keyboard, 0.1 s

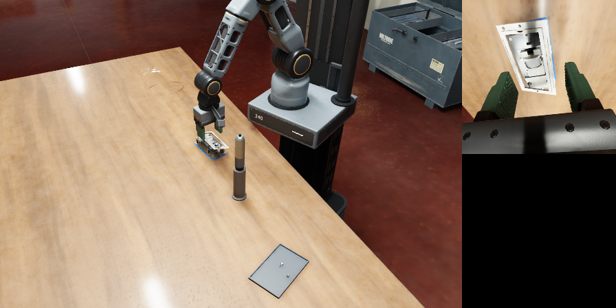R -76 841 1216, 0 100 1, -82 0 -57, 61. Base. Camera 934, 0 61 79, 100 0 0

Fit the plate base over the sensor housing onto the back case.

> d2 f8 x6
